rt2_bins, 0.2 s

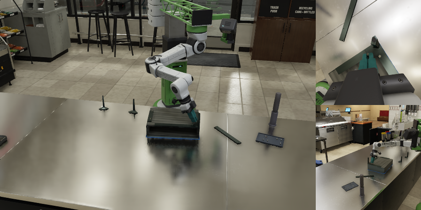R 826 -219 107, 21 38 -90, 69 -71 -14, 6. Base. Camera 2193 -878 965, -85 27 -45, 31 95 -1

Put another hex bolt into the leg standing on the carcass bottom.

0 128 129 127 128 128 128 254 128 128 128
